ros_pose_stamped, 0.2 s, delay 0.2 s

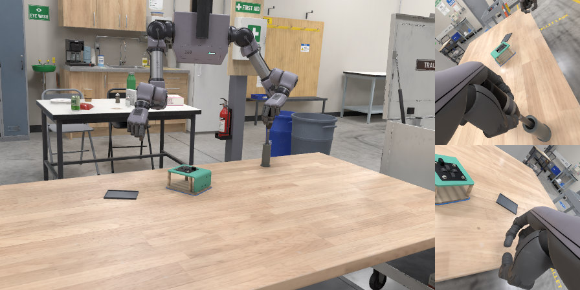R 536 -292 134, 0 0 -100, 97 -26 0, 1, tips 15 35 108, 22 59 110, 5 43 74, -11 40 66, -27 38 59. L 427 290 212, 0 -6 -100, -64 76 -5, 24, tips 14 -29 124, 22 -67 125, 5 -69 125, -12 -43 56, -28 -40 51. Base. Camera 2366 -276 560, -96 16 -23, 16 99 6
right_pose: {position: {x: 0.5356, y: -0.2915, z: 0.1343}, orientation: {x: 0.794, y: 0.608, z: -0.002, w: 0.000}}
right_gripper: {position: 0.0011}
right_thumb: {thumb_x: 0.0155, thumb_y: 0.0349, thumb_z: 0.1081}
right_index: {index_x: 0.0219, index_y: 0.0587, index_z: 0.1097}
right_middle: {middle_x: 0.0050, middle_y: 0.0433, middle_z: 0.0739}
right_ring: {ring_x: -0.0113, ring_y: 0.0402, ring_z: 0.0659}
right_little: {little_x: -0.0271, little_y: 0.0378, little_z: 0.0592}
left_pose: {position: {x: 0.4270, y: 0.2903, z: 0.2116}, orientation: {x: 0.343, y: -0.939, z: 0.027, w: 0.008}}
left_gripper: {position: 0.0243}
left_thumb: {thumb_x: 0.0144, thumb_y: -0.0286, thumb_z: 0.1238}
left_index: {index_x: 0.0222, index_y: -0.0666, index_z: 0.1251}
left_middle: {middle_x: 0.0050, middle_y: -0.0692, middle_z: 0.1253}
left_ring: {ring_x: -0.0118, ring_y: -0.0428, ring_z: 0.0556}
left_little: {little_x: -0.0277, little_y: -0.0398, little_z: 0.0509}
base: {forward: 0.0000, left: 0.0000, turn_left: 0.000}

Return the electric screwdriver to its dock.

right_pose: {position: {x: 0.5358, y: -0.2916, z: 0.1344}, orientation: {x: 0.795, y: 0.607, z: -0.002, w: 0.000}}
right_thumb: {thumb_x: 0.0155, thumb_y: 0.0347, thumb_z: 0.1082}
right_index: {index_x: 0.0216, index_y: 0.0588, index_z: 0.1098}
right_middle: {middle_x: 0.0050, middle_y: 0.0433, middle_z: 0.0740}
right_ring: {ring_x: -0.0114, ring_y: 0.0402, ring_z: 0.0660}
right_little: {little_x: -0.0271, little_y: 0.0377, little_z: 0.0593}
left_pose: {position: {x: 0.4256, y: 0.2911, z: 0.1599}, orientation: {x: 0.343, y: -0.939, z: 0.027, w: 0.008}}
left_gripper: {position: 0.0089}
left_thumb: {thumb_x: 0.0161, thumb_y: -0.0577, thumb_z: 0.1128}
left_index: {index_x: 0.0213, index_y: -0.0528, index_z: 0.1202}
left_middle: {middle_x: 0.0050, middle_y: -0.0535, middle_z: 0.1183}
left_ring: {ring_x: -0.0116, ring_y: -0.0422, ring_z: 0.0561}
left_little: {little_x: -0.0273, little_y: -0.0391, little_z: 0.0514}
base: {forward: 0.0002, left: 0.0000, turn_left: 0.000}
